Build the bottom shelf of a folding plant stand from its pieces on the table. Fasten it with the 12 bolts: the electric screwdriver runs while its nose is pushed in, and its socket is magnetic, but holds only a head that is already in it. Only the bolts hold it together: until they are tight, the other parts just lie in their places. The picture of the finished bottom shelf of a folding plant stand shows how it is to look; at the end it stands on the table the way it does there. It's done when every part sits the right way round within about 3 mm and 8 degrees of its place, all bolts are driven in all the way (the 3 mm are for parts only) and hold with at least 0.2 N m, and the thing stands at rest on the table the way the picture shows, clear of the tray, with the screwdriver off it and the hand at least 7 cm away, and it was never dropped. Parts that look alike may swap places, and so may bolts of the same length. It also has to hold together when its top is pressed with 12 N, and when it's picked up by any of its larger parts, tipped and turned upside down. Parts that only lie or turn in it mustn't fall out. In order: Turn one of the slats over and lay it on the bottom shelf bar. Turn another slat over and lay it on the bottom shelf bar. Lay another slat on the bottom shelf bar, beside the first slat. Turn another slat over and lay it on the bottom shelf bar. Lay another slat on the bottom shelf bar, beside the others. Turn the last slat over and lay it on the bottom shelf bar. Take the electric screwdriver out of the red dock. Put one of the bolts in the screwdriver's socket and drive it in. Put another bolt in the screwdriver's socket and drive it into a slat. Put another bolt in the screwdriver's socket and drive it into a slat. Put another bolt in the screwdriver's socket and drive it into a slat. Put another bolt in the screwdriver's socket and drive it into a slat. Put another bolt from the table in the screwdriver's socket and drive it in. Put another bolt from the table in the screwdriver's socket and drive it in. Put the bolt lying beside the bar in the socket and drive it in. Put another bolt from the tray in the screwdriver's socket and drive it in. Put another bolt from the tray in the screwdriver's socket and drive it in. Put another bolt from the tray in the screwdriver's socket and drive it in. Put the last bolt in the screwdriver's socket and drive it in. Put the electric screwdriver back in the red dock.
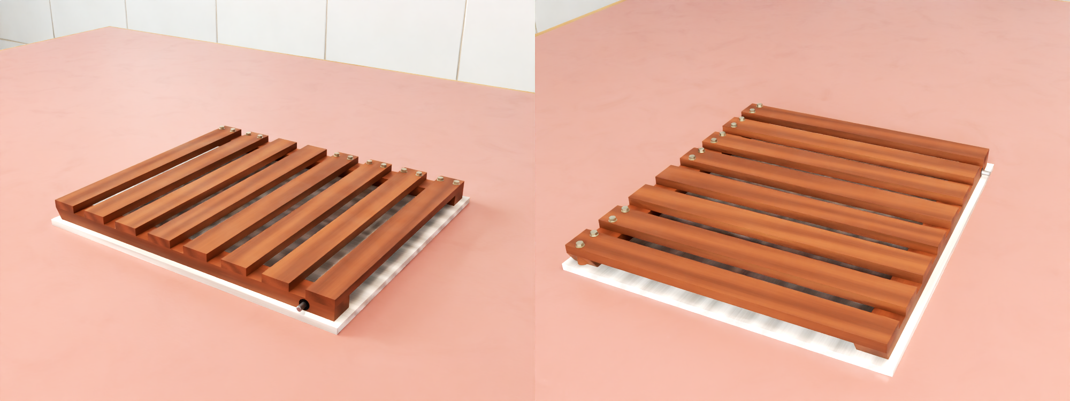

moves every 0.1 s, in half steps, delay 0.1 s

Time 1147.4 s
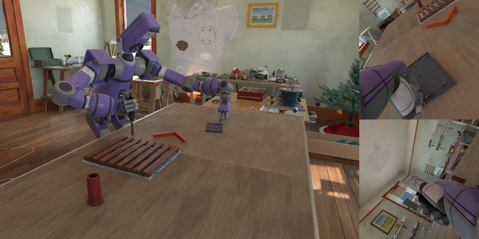C516 R456566534589468468463491407000t566595579i521534577m505529564r489529561e362561545 L563614616501600506519494598000t517464606i518442608m506456574r490460566e515569683

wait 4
L498502500498498500500
R500502498500504502500 L494508504496492500500
R500502498500506502500 L489514507494484500500
R500502500 L485520509494478500500
